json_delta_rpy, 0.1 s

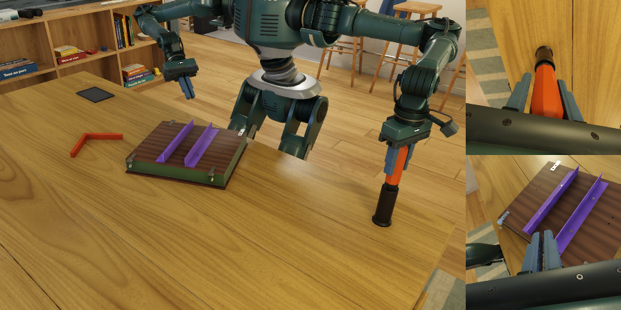R 348 -84 159, 26 71 -65, 94 -34 0, 5. L 337 590 163, 1 0 -100, 94 -34 1, 36. Base. Camera 1160 796 661, -65 -55 -52, -65 76 0

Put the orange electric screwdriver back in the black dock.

{"right": {"position": {"x": -0.1, "y": -1.7, "z": 10.0}, "rotation": {"roll": -7.6, "pitch": 2.9, "yaw": -0.2}, "grip": 0.07}, "left": {"position": {"x": 0.3, "y": 0.6, "z": 2.1}, "grip": 0.42}}
